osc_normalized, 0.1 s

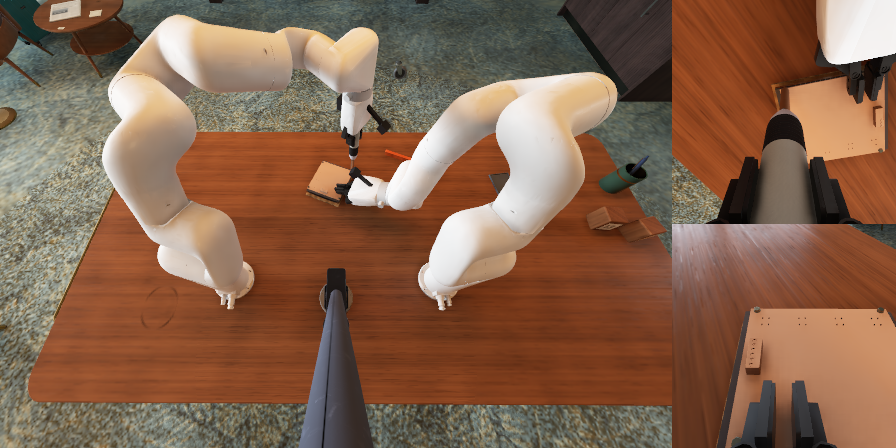R 378 -21 53, 36 85 -39, 92 -39 0, 10. L 471 -54 217, 0 -1 -100, -82 57 -1, 31. Camera -100 0 786, 42 0 -91, 0 -100 0

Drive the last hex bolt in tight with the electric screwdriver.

[0.000, 0.000, 0.000, 0.000, 0.000, 0.000, 0.78, 0.000, 0.000, 0.000, 0.000, 0.000, 0.000, 1.00]
